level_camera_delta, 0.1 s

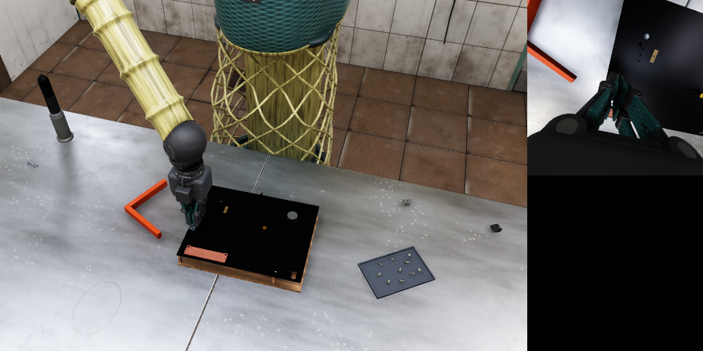R -161 915 742, -1 100 1, 96 1 -29, 4. Base. Camera 1762, 0 73 69, 100 0 0

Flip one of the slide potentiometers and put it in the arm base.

R504509498500496500496 B500500500
